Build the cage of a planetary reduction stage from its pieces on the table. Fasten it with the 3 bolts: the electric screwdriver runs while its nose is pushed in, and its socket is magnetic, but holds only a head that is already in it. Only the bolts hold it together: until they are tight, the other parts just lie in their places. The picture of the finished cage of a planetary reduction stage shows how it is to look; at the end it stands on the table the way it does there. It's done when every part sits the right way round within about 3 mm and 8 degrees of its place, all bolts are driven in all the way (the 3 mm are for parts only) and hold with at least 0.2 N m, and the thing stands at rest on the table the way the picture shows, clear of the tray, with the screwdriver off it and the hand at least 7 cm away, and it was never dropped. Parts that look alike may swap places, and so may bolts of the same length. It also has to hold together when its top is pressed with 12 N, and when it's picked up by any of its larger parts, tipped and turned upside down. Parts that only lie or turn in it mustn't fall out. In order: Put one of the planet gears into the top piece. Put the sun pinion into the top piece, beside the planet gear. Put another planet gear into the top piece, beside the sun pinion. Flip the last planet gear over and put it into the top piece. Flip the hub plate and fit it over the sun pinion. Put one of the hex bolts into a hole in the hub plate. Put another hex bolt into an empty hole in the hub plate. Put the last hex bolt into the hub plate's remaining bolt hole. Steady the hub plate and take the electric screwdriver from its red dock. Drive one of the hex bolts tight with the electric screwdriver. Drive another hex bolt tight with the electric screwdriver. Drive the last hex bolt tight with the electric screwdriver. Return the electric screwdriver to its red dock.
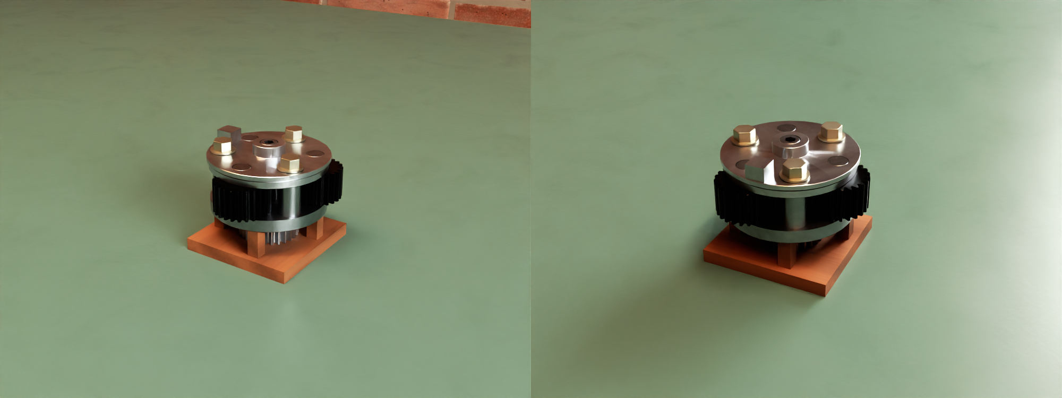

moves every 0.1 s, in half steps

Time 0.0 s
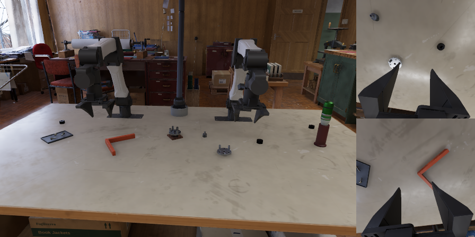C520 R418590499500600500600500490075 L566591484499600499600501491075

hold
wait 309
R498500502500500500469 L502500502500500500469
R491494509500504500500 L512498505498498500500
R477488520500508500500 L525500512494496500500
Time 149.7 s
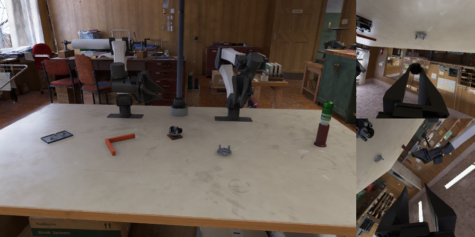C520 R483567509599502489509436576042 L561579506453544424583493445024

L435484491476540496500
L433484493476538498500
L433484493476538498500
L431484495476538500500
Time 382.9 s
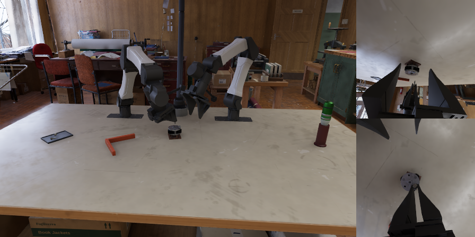C520 R495598507532592524561500421011 L517599529457583465560497420068

R500506498502504502500
R498510498504506504500
R498518498504508504500
R498522498506512506500
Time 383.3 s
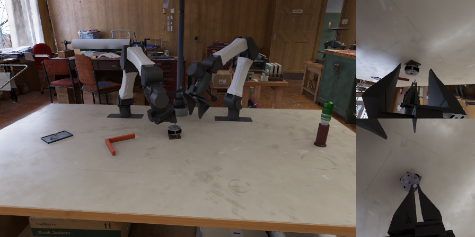C520 R495599506532591525558503418011 L517599529457583465560497420068

R498524498506512506500
R498522498504512506500
R498518496504510504500
R498512496
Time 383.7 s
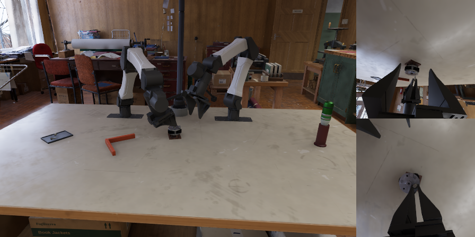C520 R495603506531591526552507415011 L517599529457583465560497420068

hold
R500504498500502502500
hold
hold
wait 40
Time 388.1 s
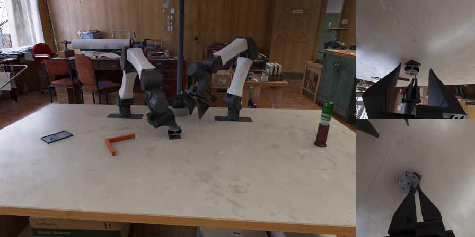C520 R495603506531592526551507414011 L517599529457583465560497420068

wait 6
R502502500
hold
R502504500
R502506502
R500508500
R500508500
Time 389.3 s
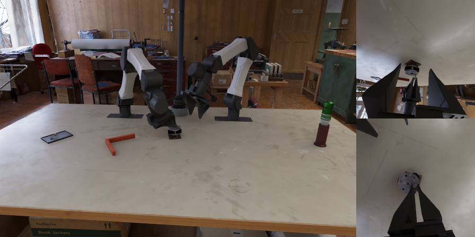C520 R495604506531592526551507414011 L517599529457583465560497420068

R502504502
hold
R502502500502500498500
R502502500504500494500
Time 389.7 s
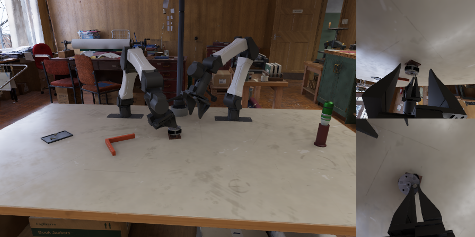C520 R495604507531591527551508414011 L517599529457583465560497420068

R502502500507500487500
R498502500513500481500
R498502500518500477500
R498502498520500474500
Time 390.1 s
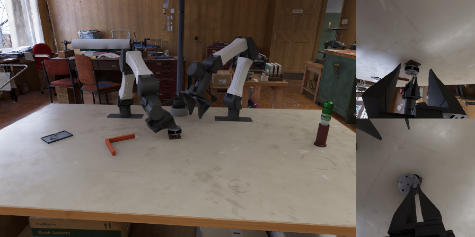C520 R495605507541584534552509415011 L517599529457583465560497420068

R498500498516500479500
R500498500511500485500
R500500500507500491500
R500500500504500496500
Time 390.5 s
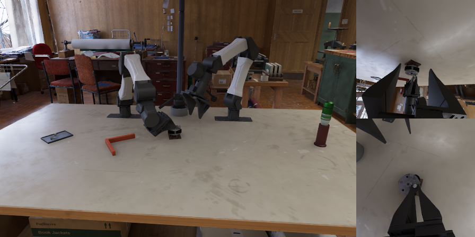C520 R495605506548578540552510415011 L517599529457583465560497420068

hold
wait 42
R500502500
R498504500500500498504
hold
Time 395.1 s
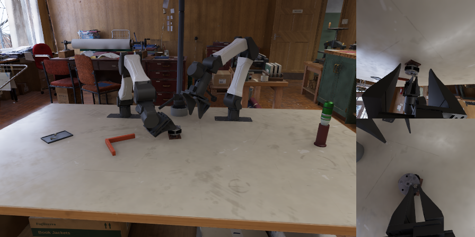C520 R494605506549578540552510415015 L517599529457583465560497420068

hold
hold
R500496500
R500492498
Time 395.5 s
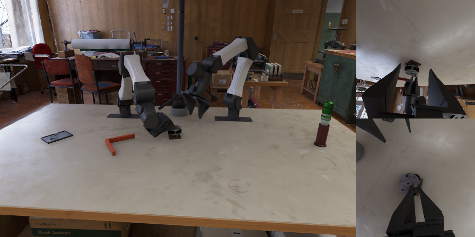C520 R494605506549578540552511415015 L517599529457583465560497420068

R496482496
R491468491
R489464491
R489468493
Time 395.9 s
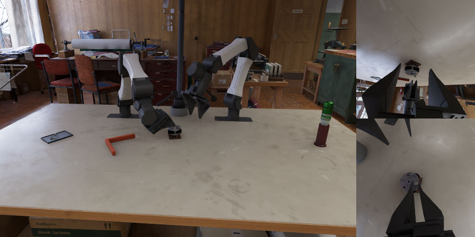C520 R493601505549578540552510415015 L517599529457583465560497420068

R494480496
R496488498500498500500
hold
hold
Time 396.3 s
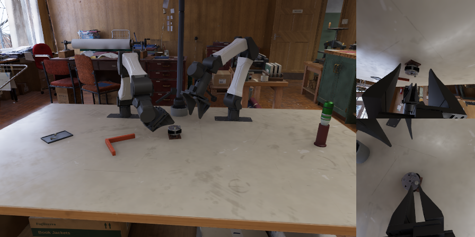C520 R492598504549578540553510416015 L517599529457583465560497420068

hold
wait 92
R496502500500498500514
R484498499496496500500
R464494499490494501500
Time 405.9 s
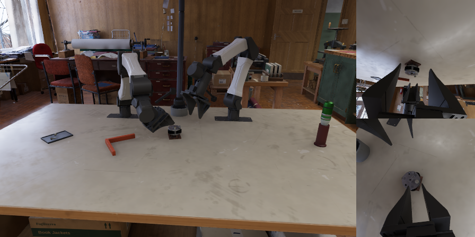C520 R491598504549578539554509416029 L517599528457583465560497420068

R430488499480488500500
R404484501474484500500
R392486502472480500500
R388490504472480502500
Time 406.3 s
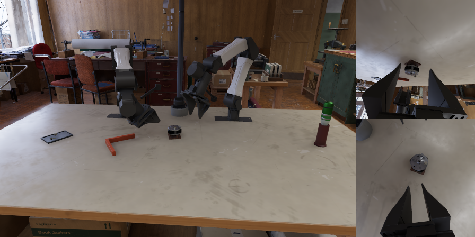C520 R473596504545584531562496422029 L517599528457583465560497420068

R384494507472480504500
R382496507474480506500
R384498507477478508500
R384498509479478508500
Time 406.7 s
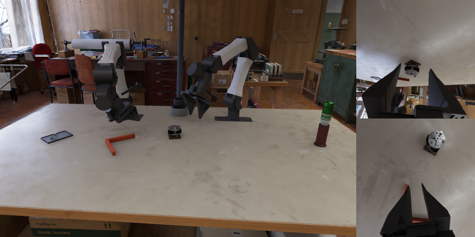C520 R451595505538590522572486432029 L517599529457583465560497420068

R384500511481478507500
R384502511483478509500
R384504511483476511500
R387504513485476511500
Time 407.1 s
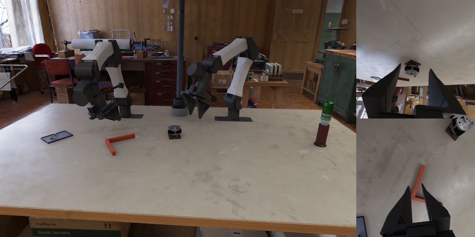C520 R430596506530594516582483445029 L517599529457583465560497420068

R387504513489476511500
R385506513491474511500
R385508513493474511500
R385512513493472513500
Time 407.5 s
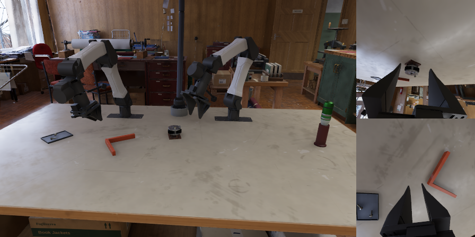C520 R409597508521597514590486460029 L517599528457583465560497420068

R385514513495470512500
R385518513497470510500
R385518513499470510500
R387520513501468510500
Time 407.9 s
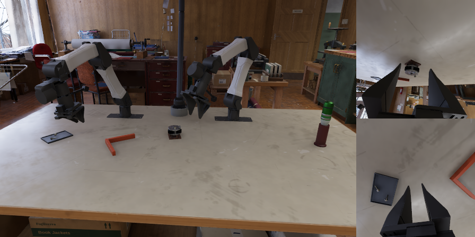C520 R387600511511598515597492478029 L517599528457583465560497420068

R384522511503468510500
R388524508505468510500
R396526510507468510500
R407528511507470508500
